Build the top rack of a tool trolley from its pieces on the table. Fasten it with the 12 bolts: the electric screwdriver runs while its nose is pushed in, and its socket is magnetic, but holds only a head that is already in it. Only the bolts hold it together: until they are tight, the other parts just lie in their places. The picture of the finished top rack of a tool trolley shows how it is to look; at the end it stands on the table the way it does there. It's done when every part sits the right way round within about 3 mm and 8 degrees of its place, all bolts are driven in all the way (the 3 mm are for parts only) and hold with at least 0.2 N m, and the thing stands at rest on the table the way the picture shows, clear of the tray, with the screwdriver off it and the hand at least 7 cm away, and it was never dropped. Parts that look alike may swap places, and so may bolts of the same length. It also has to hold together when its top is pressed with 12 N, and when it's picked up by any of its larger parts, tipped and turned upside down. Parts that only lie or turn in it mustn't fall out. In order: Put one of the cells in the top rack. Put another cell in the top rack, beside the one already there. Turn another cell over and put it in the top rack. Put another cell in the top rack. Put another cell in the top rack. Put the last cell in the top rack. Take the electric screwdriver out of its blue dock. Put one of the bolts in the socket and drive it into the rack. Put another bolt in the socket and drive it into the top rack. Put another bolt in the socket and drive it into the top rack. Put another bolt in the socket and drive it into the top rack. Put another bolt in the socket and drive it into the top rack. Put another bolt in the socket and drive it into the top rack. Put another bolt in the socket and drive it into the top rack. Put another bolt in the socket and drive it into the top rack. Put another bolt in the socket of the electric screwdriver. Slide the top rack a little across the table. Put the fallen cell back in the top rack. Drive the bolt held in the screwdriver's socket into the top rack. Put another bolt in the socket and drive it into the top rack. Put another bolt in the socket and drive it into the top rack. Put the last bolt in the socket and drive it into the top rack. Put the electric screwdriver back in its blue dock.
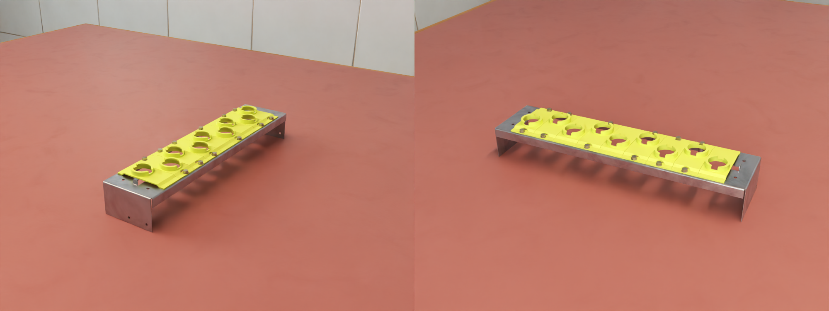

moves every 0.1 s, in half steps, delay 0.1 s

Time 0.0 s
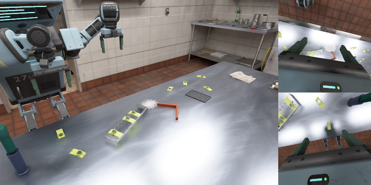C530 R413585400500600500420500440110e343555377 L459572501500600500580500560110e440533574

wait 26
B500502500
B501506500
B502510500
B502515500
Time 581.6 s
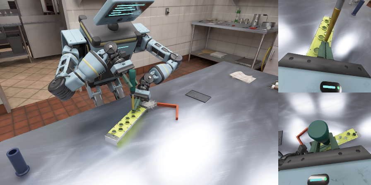C530 R493598435554569452433501425029e405598429 L491637438465545418408500539001e562601539

R503500499499492502500
R503500502499478502500
R502500504500468500500
R502500504500464500500
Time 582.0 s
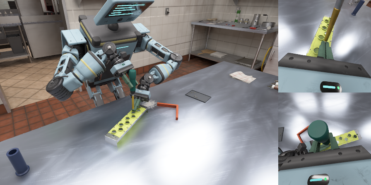C530 R494598435559570459442500418029e403598429 L491637438465545418408500539001e562601539

R502500504500464500500
R502500504500466500500
R501500503500466500500
R501500503500464500500
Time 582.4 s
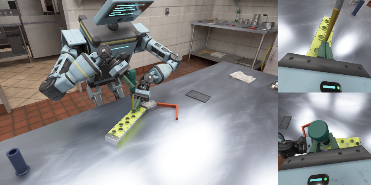C530 R494598436568569475466500406029e394599429 L491637438465545418408500539001e562601539

R501502503502464501500
R501502503500466500500
R499500504500466500500
R499498504500464500500
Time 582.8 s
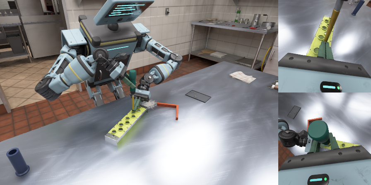C530 R494598437572569495493500400029e389599430 L491637438465545418408500539002e562601539

R501500503500464500500
R501500503500466500500 L502506501
R499502504500466500500
R499502504500466500500
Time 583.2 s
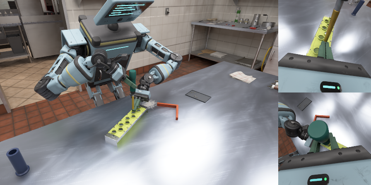C530 R494598438570569514520500402029e388599430 L491637438465545418408500539001e562601539

R499502504500464500500
R498502503500464500500
R498502503500466500500
R499500502500466500500
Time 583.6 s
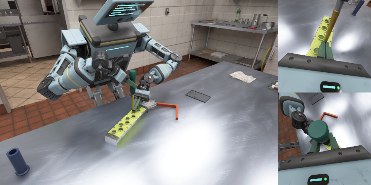C530 R494598439564569533546500411029e391599429 L491637438465545418408500539001e562601539

R499500502500472500500
hold
R500500500500502500500
R501500498500510500500
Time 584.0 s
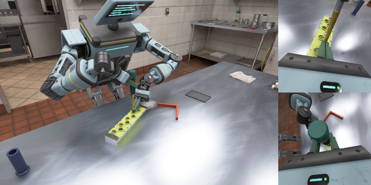C530 R493598439558569542559500419029e396598429 L491637438465545418408500539001e562601539

R501500498500512500500
R501500498500510500500
R501500498500508500500
hold
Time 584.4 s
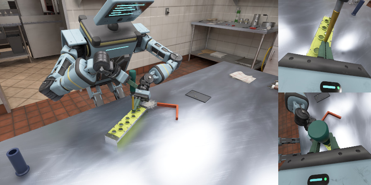C530 R494598439561569538552500415029e394599429 L491637438465545418408500539001e562601539

R500500500
hold
hold
hold
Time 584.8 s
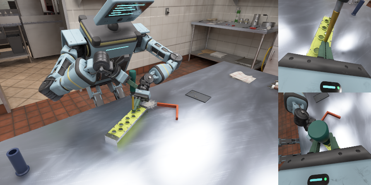C530 R494599439562569537551500414029e394599429 L491637438465545418408500539001e562601539

hold
Re548562525
hold
hold
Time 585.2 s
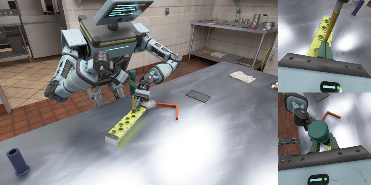C530 R494599439561570537552500414029e398604431 L491637438465545418408500539001e562601539

L502506501
hold
hold
hold
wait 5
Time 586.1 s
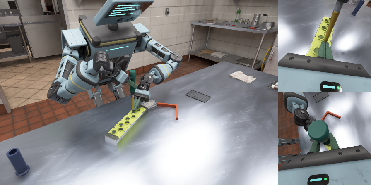C530 R494599439562570537551500414029e400607432 L491637438465545418408500539001e562601539

hold
L502502501
L502500501
hold
L502502501500500500514
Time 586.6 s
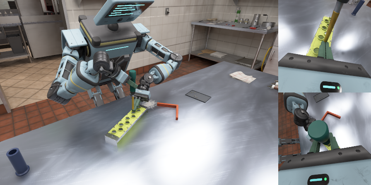C530 R494599439562570537551500414029e400607432 L491637438465546418408500539001e562600539

L500502500500500500508
hold
hold
hold
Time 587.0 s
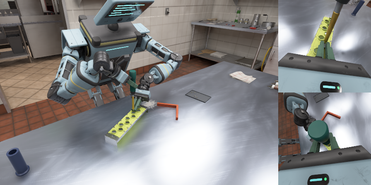C530 R494599439562569537551500414029e400607433 L491637437465545418408500539007e562600539

R500494500
R499490497
R499484494
R501484488501508503500
R506488480499524504500
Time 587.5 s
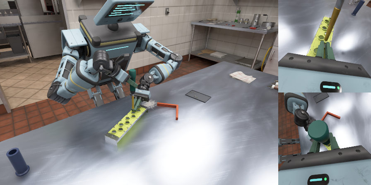C530 R494597438562569537551500414029e400606432 L491637437465545418408500539007e562600539

R513494470498540503500 L502506501
R517498463499552502500 L502508501
R518502462500554500500 L499510502
R519508465501552496500
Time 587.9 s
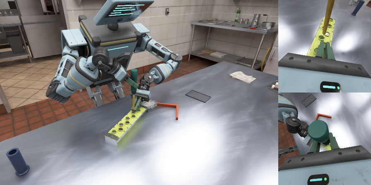C530 R496595432568571518526500403029e399604431 L492637437465545418408500539007e562601539

R516514472501540496500
R508518484499522497500
R503520492499510497500
R501518498
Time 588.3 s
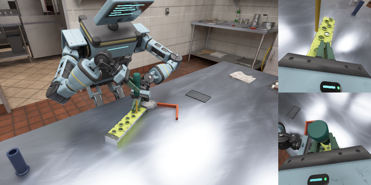C530 R499598427572570498497500400029e399606432 L491637437465545418408500539007e562601539

R500512500500500500500
hold
L501508503
hold
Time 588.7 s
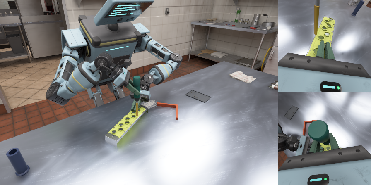C530 R500601426572569496495500400029e397608433 L491637437465545418408500539007e562601539

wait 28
R500500500
R500506500
R498510499
R498508499
R500504500
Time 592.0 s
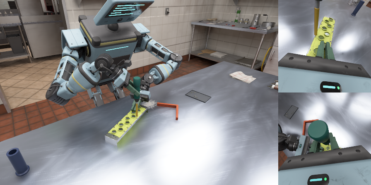C530 R499603426572569497495500400029e397609433 L491637437465545418408500539007e562601539

R500502500
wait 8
R500500500
hold
R500502500
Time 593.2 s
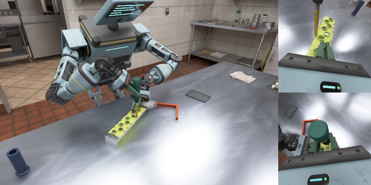C530 R499603426572569496495500400029e397609434 L491637437465545418408500539007e562601539

R500502500
R500502500
R501502498
hold
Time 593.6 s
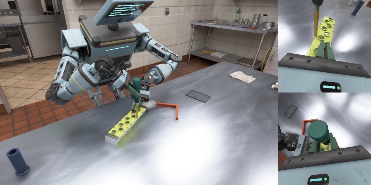C530 R499604426572569496495500400029e396609434 L491637437465545418408500539007e562601539

R502500501
R501500503
R498502503
R497502501
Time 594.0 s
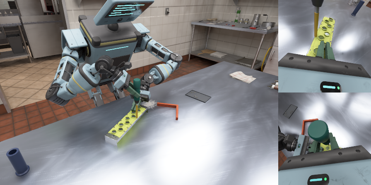C530 R500605426572570496495500400029e396610434 L491637437465545418408500539007e562601539

R498502499
R499502497
hold
R501502498
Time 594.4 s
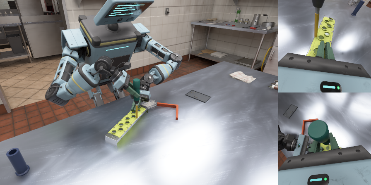C530 R499605426572569497495500400029e396610434 L491637437465545418408500539007e562601539

hold
R502500501
hold
R500500500
hold
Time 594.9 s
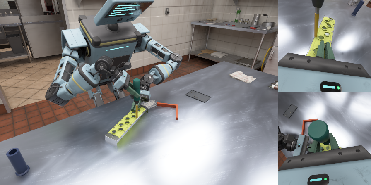C530 R499605426572569496495500400029e396610434 L491637437465545418408500539007e562601539

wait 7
R500502500
R500506500
R500508500
R501508498
R501508498
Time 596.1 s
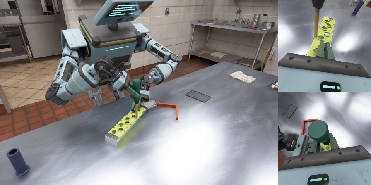C530 R499605426572569496495500400029e396610434 L491637437465545418408500539007e562601539

hold
R500508500
R501510498
hold
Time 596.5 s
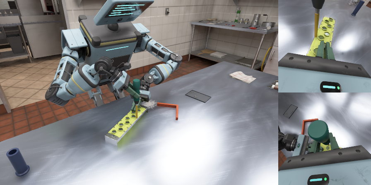C530 R499605426572569496495500400029e396610434 L491637437465545418408500539007e562601539

hold
hold
hold
R502510501
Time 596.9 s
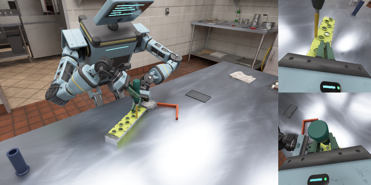C530 R499606426572569497495500400029e396610434 L491637437465545418408500539007e562601539

hold
hold
hold
R501510498
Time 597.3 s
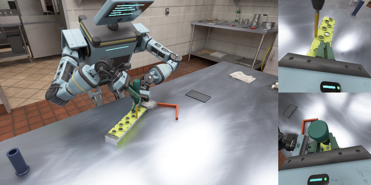C530 R499606426572569496495500400029e395610434 L491637437465545418408500539007e562601539

hold
hold
hold
hold
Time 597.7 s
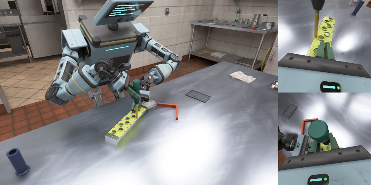C530 R499606426572569496495500400029e395611434 L491637437465545418408500539007e562601539

R501510498
hold
hold
hold
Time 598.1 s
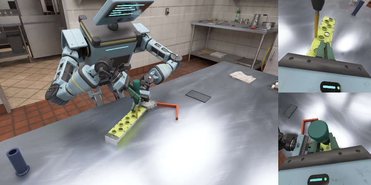C530 R499606426572569497495500400029e395611434 L491637437465545418408500539007e562601539

R503510499
hold
hold
R500510500
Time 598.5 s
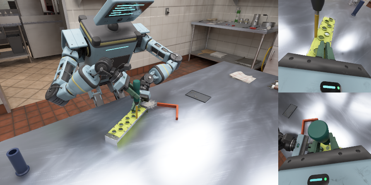C530 R499606426572569496495500400029e395611434 L491637437465545418408500539007e562601539

hold
hold
hold
hold
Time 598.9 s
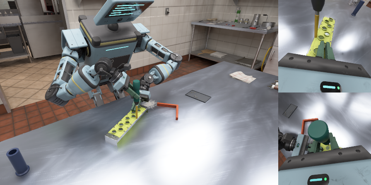C530 R499606426572569497496500400029e395611435 L491637437465545418408500539007e562601539

R501510498
hold
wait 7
Re509516508
hold
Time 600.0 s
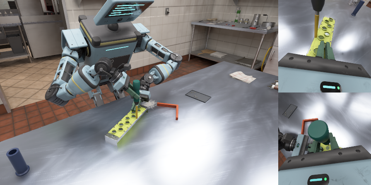C530 R499606426572569496495500400029e395611435 L491637437465545418408500539007e562601539

R503512499
hold
hold
hold
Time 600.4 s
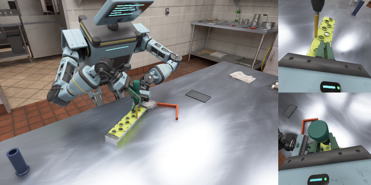C530 R499607426572569496495500400029e396613435 L491637437465545418408500539007e562601539

hold
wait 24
R501510498
hold
hold
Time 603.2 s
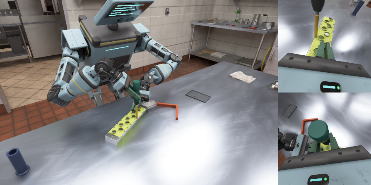C530 R499607426572569496495500400029e396612435 L491637437465545418408500539007e562601539

hold
hold
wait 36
R501508498
R501504498
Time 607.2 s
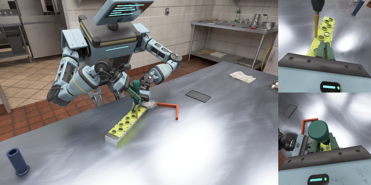C530 R499607426572569497495500400029e396613435 L491637437465545418408500539007e562601539

R501500498
R501496498
R500490500
R500482500
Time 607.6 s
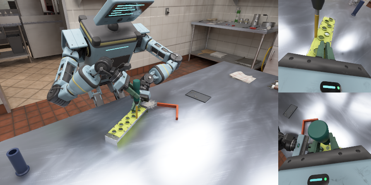C530 R499606426572569497495500400029e397612435 L491637437465545418408500539007e562601539

R500466500
R500460500 L501506503
R500462500 L502502504
R500466500 L504494508
